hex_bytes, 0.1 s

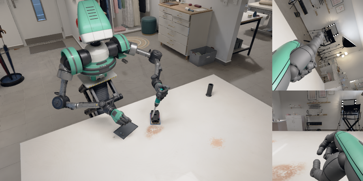R -65 877 898, 80 59 -13, 22 -48 -85, 4, tips 18 33 106, 18 61 108, 6 44 74, -10 41 65, -22 40 59. L 98 679 921, -52 -21 -83, -82 -15 56, 0, tips 66 -95 80, 22 -37 68, 5 -35 68, -11 -30 63, -27 -38 70. Base. Camera 1738, -2 58 82, 100 4 0

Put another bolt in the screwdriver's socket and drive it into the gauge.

81C8247C086D854796F578008008008008008008008008008008008008008008007B382380C7F17528A9FFF800800800800800800800800800800800800800800800800800800
